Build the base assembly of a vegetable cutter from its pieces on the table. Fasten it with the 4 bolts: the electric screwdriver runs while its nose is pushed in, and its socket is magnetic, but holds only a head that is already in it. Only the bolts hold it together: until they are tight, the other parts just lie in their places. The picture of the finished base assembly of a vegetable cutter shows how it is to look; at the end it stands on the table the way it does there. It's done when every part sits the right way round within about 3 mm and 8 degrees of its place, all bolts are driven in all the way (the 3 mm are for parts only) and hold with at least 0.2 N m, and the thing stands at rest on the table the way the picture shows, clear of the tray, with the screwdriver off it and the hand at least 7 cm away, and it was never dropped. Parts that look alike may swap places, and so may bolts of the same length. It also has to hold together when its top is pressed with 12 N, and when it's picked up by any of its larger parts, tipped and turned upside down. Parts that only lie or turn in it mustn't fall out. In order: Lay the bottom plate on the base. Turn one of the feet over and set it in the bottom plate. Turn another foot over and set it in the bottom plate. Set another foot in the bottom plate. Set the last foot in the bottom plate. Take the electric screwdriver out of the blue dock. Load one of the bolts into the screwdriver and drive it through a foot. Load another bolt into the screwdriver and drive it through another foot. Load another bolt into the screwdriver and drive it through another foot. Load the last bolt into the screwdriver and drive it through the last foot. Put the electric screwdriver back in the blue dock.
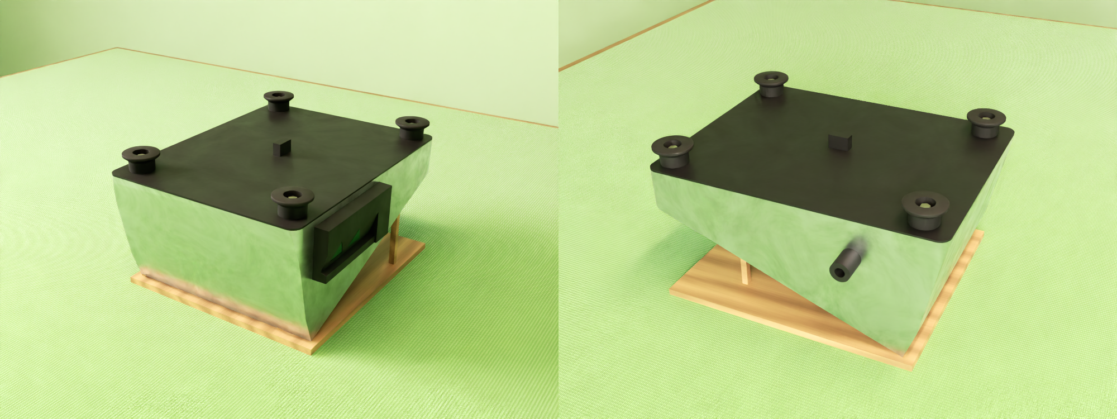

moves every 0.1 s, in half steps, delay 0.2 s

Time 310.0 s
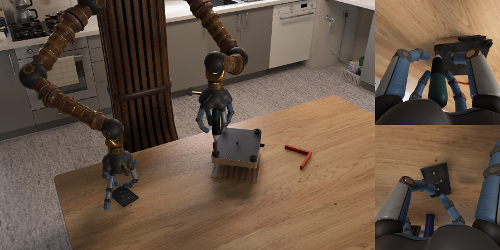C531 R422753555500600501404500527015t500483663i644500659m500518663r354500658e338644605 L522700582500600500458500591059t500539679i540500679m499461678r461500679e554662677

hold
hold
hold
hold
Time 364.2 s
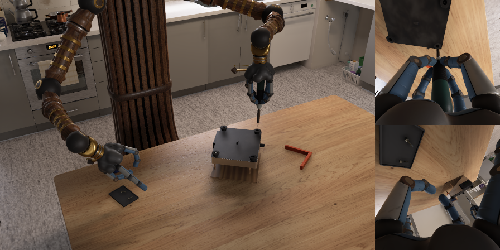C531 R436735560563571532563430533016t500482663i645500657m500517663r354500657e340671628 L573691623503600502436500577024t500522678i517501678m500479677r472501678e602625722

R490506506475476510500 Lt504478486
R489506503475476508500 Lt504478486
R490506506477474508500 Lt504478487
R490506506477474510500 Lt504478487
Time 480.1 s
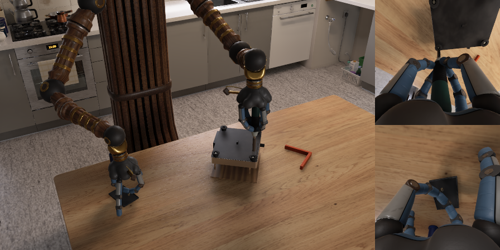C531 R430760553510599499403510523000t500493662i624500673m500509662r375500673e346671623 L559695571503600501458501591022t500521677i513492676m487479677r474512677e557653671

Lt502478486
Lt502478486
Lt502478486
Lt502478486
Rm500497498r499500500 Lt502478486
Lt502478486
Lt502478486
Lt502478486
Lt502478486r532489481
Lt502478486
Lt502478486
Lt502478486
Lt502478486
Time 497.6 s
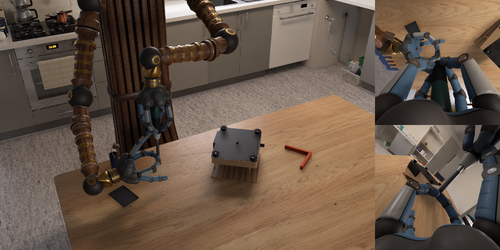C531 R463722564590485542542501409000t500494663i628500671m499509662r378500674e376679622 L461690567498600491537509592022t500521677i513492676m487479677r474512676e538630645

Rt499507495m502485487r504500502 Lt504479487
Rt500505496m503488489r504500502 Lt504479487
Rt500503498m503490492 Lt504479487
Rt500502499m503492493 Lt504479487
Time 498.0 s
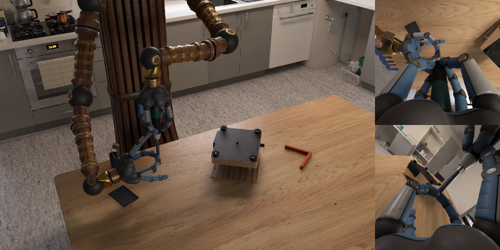C531 R463722564590485542542501409000t500493663i626500672m500509663r383500676e376679622 L461690567498600491537509592022t500521677i513492676m487479677r474512676e538630645

Rt499501499m502493494 Lt504479487
Ri493500504m502494495r497500499 Lt504479487
Ri496500502m501495496r494500497 Lt504479487m509536474
Ri499500501m501496497r491500496 Lt504479487
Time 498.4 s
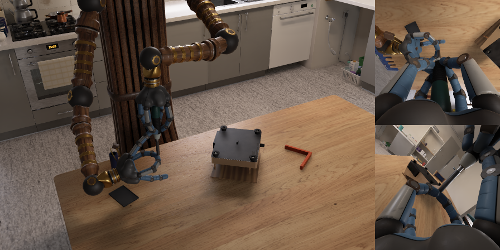C531 R463722564590485542542501409000t500493663i626500672m500509663r384500677e376679622 L461690567498600491537509592022t500521677i513492676m487479677r474512676e538630645

Rt500501499i501500499m501497497r491500495 Lt504479487
Ri503500498m501497498r491500495 Lt504479487
Ri504500497r493500495 Lt504479487
Ri505500497m501498498r494500496 L499496502t504479487
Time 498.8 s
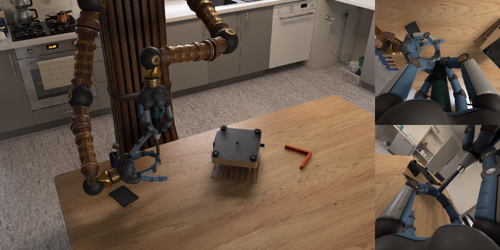C531 R463722564590485542542501409000t500492663i628500671m500509662r375500673e376679622 L461690567498600491537509592022t500521677i513492676m487479677r474512676e537630645

Ri505500497r495500497 L499488502t504479487m509537474
Ri505500497r496500497 L498480501t504479487
Rr497500498 L498474501t504479487
Ri502500498m499498499 L498474501t504479488
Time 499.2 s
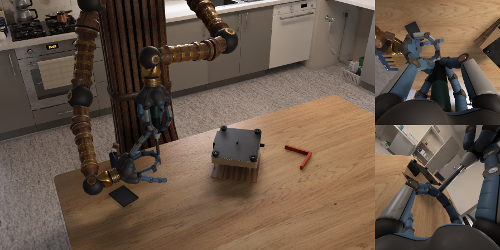C531 R463722564590485542542500409000t500492663i632500668m501509662r367500668e375679622 L461689566499600491537509592022t500521677i513492676m487479677r474512676e537629645

Ri501500499r498500499 L499478502498496501500t504479488
L501482502498494499500t504479487r529488483
L504488507498492499500t504479487
R501498504i501500500 L506494510496490499500t504479487e506498502
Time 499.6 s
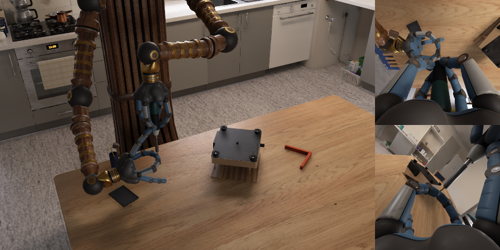C531 R463722564590486542542500409000t500493662i635500666m501508662r364500666e375679622 L461685566499600491536509593022t500521677i513492676m487479677r474512676e537628644

L505496512496490499500t504479487
Rr499500500 L504494509496490499500t504479487
L502494509496490499500t504479487
L502494509498490499500t504479487
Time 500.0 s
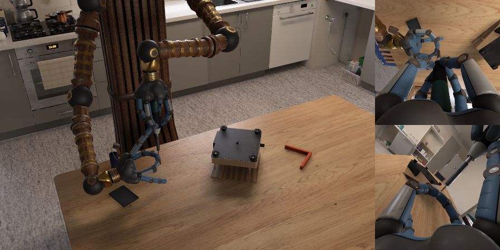C531 R463722564590486542542501409000t500493662i637500665m500508662r364500666e375680622 L461684567500599488529511595022t500521677i513492676m487479677r474512677e538627645

Ri500500499r497500498 L504496509499488498500t504479487
L504494509497488497500t504479487
Ri500500499 L502494509496490499500t504479487
Rr498500498 L502494509496490499500t504479487r529487483
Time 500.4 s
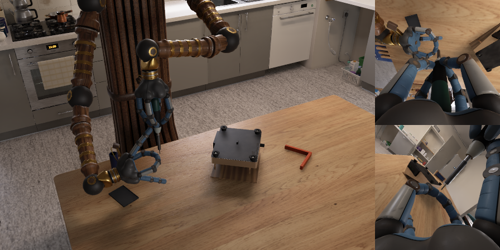C531 R463722564590486542542500409000t500493662i636500666m500508662r362500665e375680622 L462684568502599487522512597022t500521677i513492676m487479677r474512677e539628645

L504494509496490499500t504479487
Ri501500500 L504494509499490498500t504479487
L502496509499490498500t504479487
L500496506498492499500t504479487m509536474
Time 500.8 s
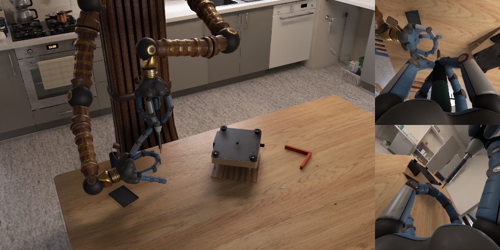C531 R463722564590486542542500409000t500493662i636500665m500508662r363500665e375680622 L462683570505599484513515598022t500520677i513492676m487479677r474512677e539629646

Lt504479487
Lt504479487
Lt504479487
Lt504479487
Lt504479487
Lt504479487
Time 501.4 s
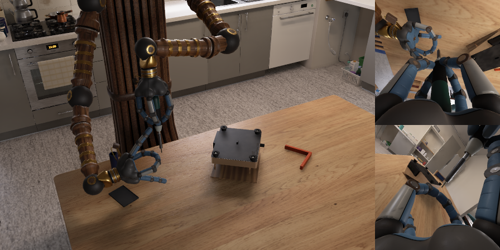C531 R463722564590486542542500409000t500493662i637500665m500508662r364500666e375680622 L462683570506599484509515598022t500520677i513492676m487479677r474512677e539630646

Lt504479487
Lt504479487
Lt504479487
Lt504479487
Lt504479487
Lt504479487
Lt504479487
Lt504479487
Lt504479487
Lt504479487
Lt504479487
Lt504479487i471507479
Lt504479487
Lt504479487
Lt504479487
Lt504479487
Lt504479487
Lt504479487
Lt504479486
Lt504479486
Lt504479487
Lt504479487m510537474
Lt504479487
Lt504479487
Lt504479487
Lt504479487
Lt504479487r529486483
Lt504479487
Lt504479487
Lt504480487
Lt504480487
Lt504479487
Lt504479487
Lt504479487
Lt504480487
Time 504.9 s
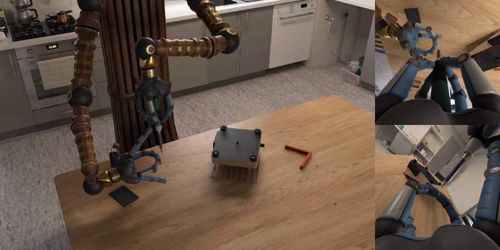C531 R463722564590486542542500409000t500493662i637500665m500508662r364500666e375680622 L462683570506599484509515598022t500520677i513492676m487479677r474512677e539630646

Lt504480487
Lt504480487
Lt504479487
Lt504479487
Lt504480487
Lt504480487
Lt504480487
R499496504r497500497 L502496507t504480487
R486496498t500498500i502500499m500502500 L510494517t504480487e512498503
R472496490t500493501i506500496m500506501e502478471 L519494530t504480487
R460494487497500503500t500490500i508500493m500509501r495500496 L530494541500496500500t504480487
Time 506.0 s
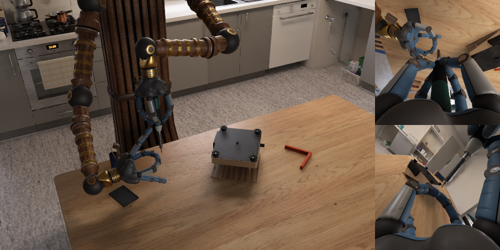C531 R463722564590486542542501409000t500493662i637500665m500508662r364500666e375680622 L463683570506599484509515598022t500520677i513492676m487479677r474512677e539630646

R456490488495500509500m500508501 L543498549502492501500t504480487
R462482494493498519500t500495500i505500496r493500494 L556498554501486502500t504480487e556504532
R473476501489498524500r494500495 L565496559503480503500t504480487e569484535
R482472505486500529500 L575496562505476503500t504480487e574478539
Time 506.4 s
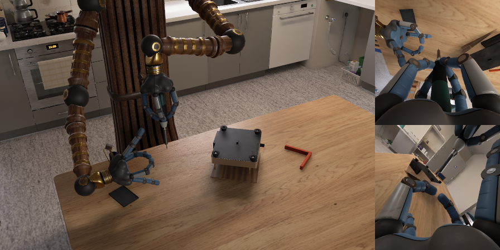C531 R456722561590488542542500409009t500485663i642500662m500514662r366500667e371677620 L467683577506599484507516599022t500520677i513492676m487479677r474512677e547633651

R487472509485500533500 L582498566506474502500t504480487e577476546
R487470509485500533500r495500496 L584500566508474502500t504480487e578474550
R487470509483500533500r495500496 L584500566507474504500t504480488e576470556
R487472509483500533500r495500496 L584504566507474504500t504480488
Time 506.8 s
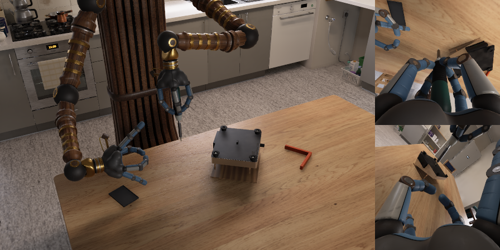C531 R450718561590513542542501409015t500482663i646500658m500517663r363500665e357679627 L484683592507599487489514598022t500520677i513492676m487479677r474512677e564629661

R488470507485500533500r495500496 L581502568505474503500t504480488e560504568
R487470509485500533500r495500496e459474489 L577502568506472502500t504480488e565476565
R489470509485498533500r495500496 L577498568506472502500t504480487r528486484e560470568
R487470509485498533500 L578500565507474504500t504480487
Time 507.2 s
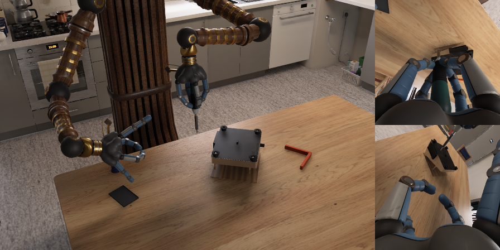C531 R447713562584538539542500409015t500482663i646500657m500517663r359500662e347677631 L500684604505599491471510595022t500520677i513492676m487479677r474512677e580627676

R489472509485500533500 L581506561507474504500t504480488e546508581
R489472509485500533500 L581504561506474502500t504480488
R489472509485498533500r498500498 L575500562506476502500t504480488
R489472509485498533500 L562504554506480502500t504480488e526506573
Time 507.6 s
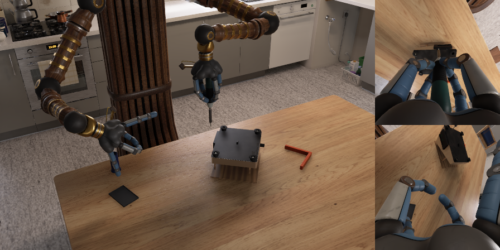C531 R444708563569565532542500409015t500482663i646500657m500517663r356500659e338670628 L519686620504600496450505586022t500520677i513492676m487479677r474512677e592625694

R489472509485500533500 L549512540504484501500t504480487
R491474510485500533500r497500497 L527518522502490501500t504480487
R492476508485500533500 L508522508t504480488
R490476508485498533500e500446448 L502514501t504480488
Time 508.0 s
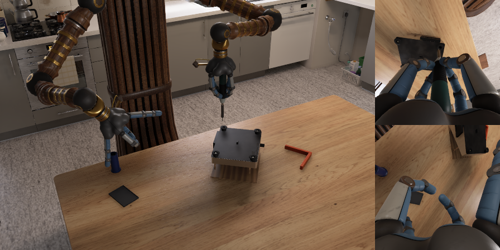C531 R440702564549584523542500409015t500482663i646500657m500517663r356500660e334661622 L533687632502600500437502578022t500520677i513492676m487479677r474512677e598627711

R489476509485498533500 L500502500t504480488
R489474511485500533500 Lt504480488
R490474514487500534500 Lt504480488
R493478511488500528500 Lt504480488
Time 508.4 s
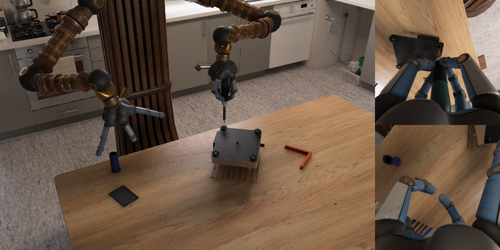C531 R437698565526596512542500409015t500482663i646500657m500517663r356500660e333651613 L534691632502600500436501577022t500520677i513492676m487479677r474512677e598630713

R496482507490500522500e516446457 Lt504480488
R496486507493498517500e511440459 Lt504480488
R497490503495500511500e510452470 Lt504480487
R499496504498500506500 Lt504480488
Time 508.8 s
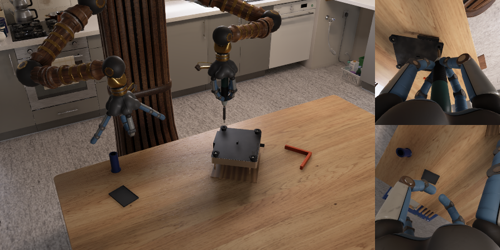C531 R435694567505600502542500409015t500482663i646500657m500517663r356500660e336640604 L534691632502600500436501577022t500520677i513492676m487479677r474512677e598630713

Lt504480488
Lt504480488
Lt504480488
Lt504480488
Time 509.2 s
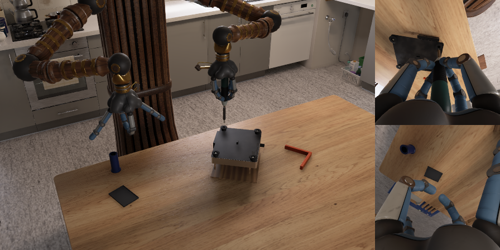C531 R434692567499600500542500409015t500482663i646500657m500517663r356500660e336634600 L534691632502600500436501577022t500520677i513492676m487479677r474512677e598630713

R499498502 Lt504480488
Lt504480488
Lt504480488
Lt504480488
Lt504480488
Lt504480488
Lt504480488r528485484
Lt504480488
Lt504480488
Lt504480488
Lt504480488
Lt504480488
Lt504480488
Lt504480488
Lt504480488
Lt504480488
Lt504480488
L499500504t504480488
L498504508t504480488
L496506507t504480488
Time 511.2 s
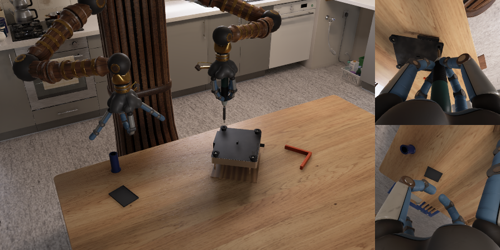C531 R434692567499600500542500409015t500482663i646500657m500517663r356500660e336634600 L534691632502600500436501577022t500520677i513492676m487479677r474512677e598630713

L499504504t504480488
L499504502t504480488
L499506502t504480488
L499506504t504480488
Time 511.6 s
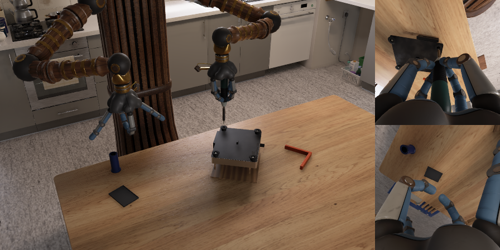C531 R434692567499600500542500409015t500482663i646500657m500517663r356500660e336634600 L534693633502600500436501577022t500520677i513492676m487479677r474512677e598631714

L499504504t504480488
L499504502t504480488
L499504502t504480488
L499504502t504480488
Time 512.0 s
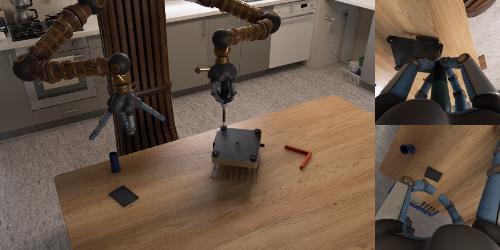C531 R434692567499600500542500409015t500482663i646500657m500517663r356500660e336634600 L534694633502600500436501577022t500520677i513492676m487479677r474512677e597632714

L499504502t504480488
L499506502t504480488
L499506502t504480487m510537473
L499504504t504480487
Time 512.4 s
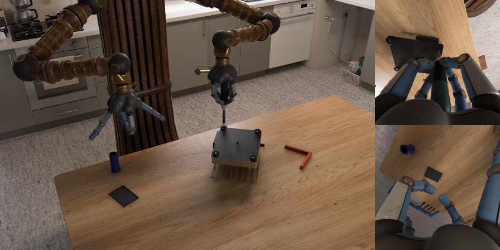C531 R434692567499600500542500409015t500482663i646500657m500517663r356500660e336634600 L534696633502600500436501577022t500520677i513492676m487479677r474512677e597633714

L499504504t504480488
L499504502t504480488
L499504502t504480488r528485483
L499506502t504480488
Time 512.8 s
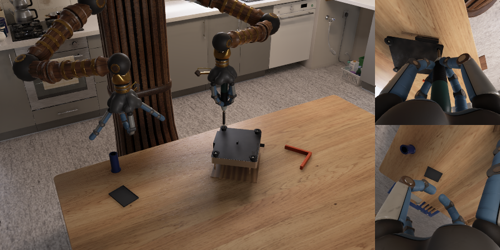C531 R434692567499600500542500409015t500482663i646500657m500517663r356500660e336634600 L534698633502600500436501577022t500520677i513492676m487479677r474512677e597634715

L499506502t504480488
L499504502t504480487
L499504502t504480487
L499504504t504480488
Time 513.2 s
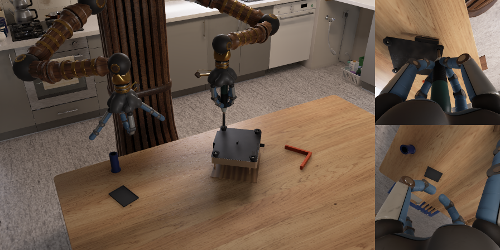C531 R434692567499600500542500409015t500482663i646500657m500517663r356500660e336634600 L534700633502600500436501577022t500520677i513492676m488479677r474512676e596635715

L499504504t504480488
L499504502t504480488
L499506502t504480488
L499496502t504480488
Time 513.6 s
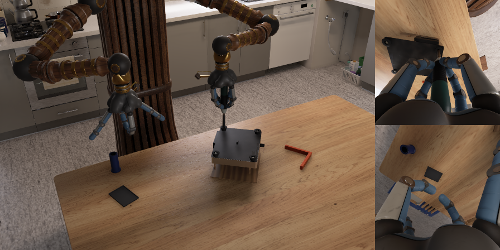C531 R434692567499600500542500409015t500482663i646500657m500517663r356500660e336634600 L534702633502600500436501577022t500520677i513492676m487479677r474512676e596635715

Lt504480488
Lt504480488
L499498504t504480488
Lt504480488
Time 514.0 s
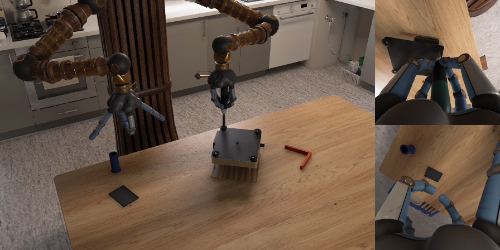C531 R434692567499600500542500409015t500482663i646500657m500517663r356500660e336634600 L534702633502600500436501577022t500520677i513492676m488479677r474512676e596636715

Lt504480488
Lt504480488
Lt504480488
Lt504480488m511537473
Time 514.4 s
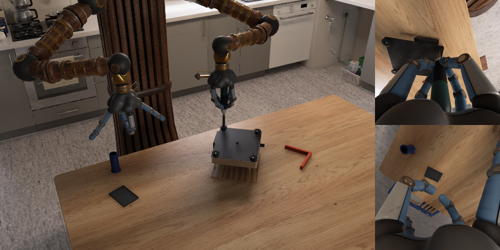C531 R434692567499600500542500409015t500482663i646500657m500517663r356500660e336634600 L534702633502600500436501577022t500520677i513492676m488479677r474512676e596636715

Lt504480488
Lt504480488
Lt504480488
Lt504480488
Lt504480488
Lt504480488
Lt504480488
Lt504480488
Lt504481488
Lt504481488
Lt504480488
Lt504480488
Lt504481488
Lt504481488
Lt504481488
Lt504481488
Lt504481488
Lt504481488
Lt504481488
Lt504481488
Lt504481488
Lt504481488
Lt504481488
Lt504481488
Lt504481488
Lt504481488
Lt504481488
Lt504481488
Lt504481488
Lt504481488
Lt504481488r528484484
Lt504481488
L499500502t504481488
L499504502t504481488
L499508502t504481488
Lt504481488
Lt504481488
Lt504481488
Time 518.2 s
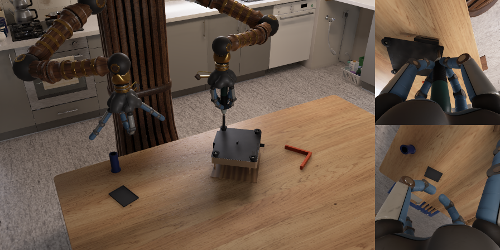C531 R434692567499600500542500409015t500482663i646500657m500517663r356500660e336634600 L534702633502600500436501577022t500520677i513492676m488479677r474512676e596636715

L499506504t504481488
Lt504481488
Lt504481488
Lt504481488
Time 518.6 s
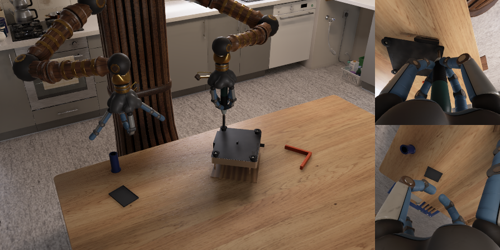C531 R434692567499600500542500409015t500482663i646500657m500517663r356500660e336634600 L534703633502600500436501577022t500520677i513492676m488479677r474512676e596636715

L499506502t504481488
Lt504481488
Lt504481488
Lt504481488
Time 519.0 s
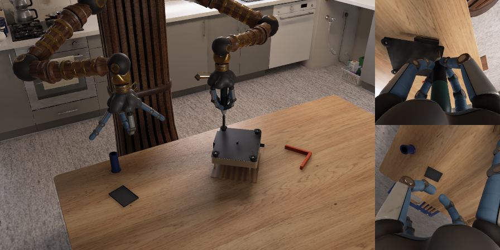C531 R434692567499600500542500409015t500482663i646500657m500517663r356500660e336634600 L534703633503600500436502577022t500520677i513492676m488479677r474512676e596636715

L501506504t504481488
Lt504481488
Lt504481489i472507480m510538473
Lt504481488
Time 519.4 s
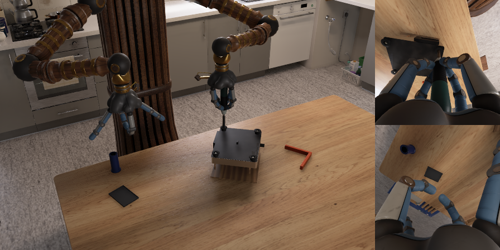C531 R434692567499600500542500409015t500482663i646500657m500517663r356500660e336634600 L534703633503600500436502577022t500520677i513492676m488479677r474512676e596636715

Lt504481488
Lt504481488
Lt504481488
Lt504481488r528484483
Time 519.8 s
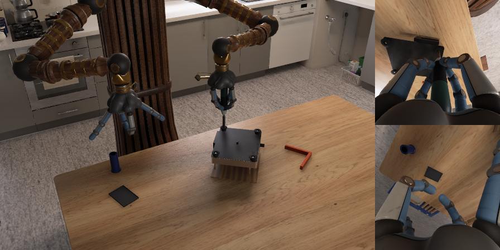C531 R434692567499600500542500409015t500482663i646500657m500517663r356500660e336634600 L534703633502600500436502577022t500520677i513492676m488479677r474512676e596636716

Lt504481488e417654529
Lt504481488m510538472
Lt504481488
Lt504481488
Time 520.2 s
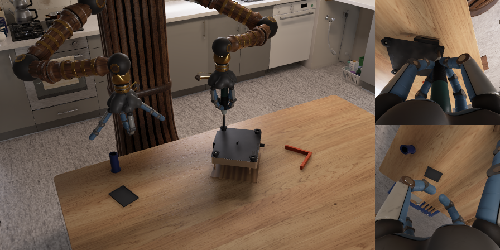C531 R434692567499600500542500409015t500482663i646500657m500517663r356500660e336634600 L534703633502600500436501577022t500520677i513492676m488479677r474512676e593643717

L498504501t504481488
L498504501t504481488
L498506501t504481488
L497506503t504481489
